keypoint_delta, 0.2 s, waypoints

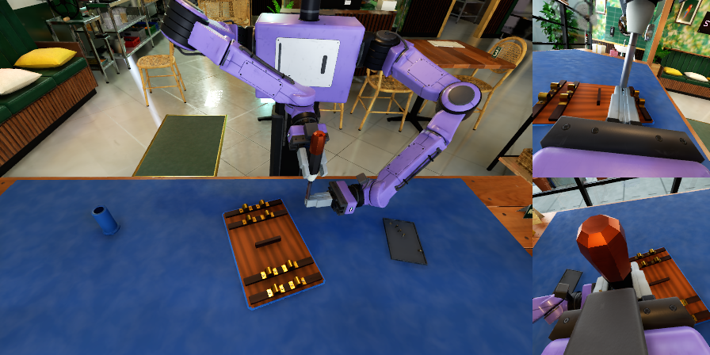R 131 404 465, 15 51 -85, -98 0 -17, 35. L 137 530 481, -99 0 -17, -17 0 99, 1. Base. Camera 634, 1 68 74, 100 -2 0

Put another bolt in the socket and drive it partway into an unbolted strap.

R500500500491500498509500502 L499500501499498508502499490
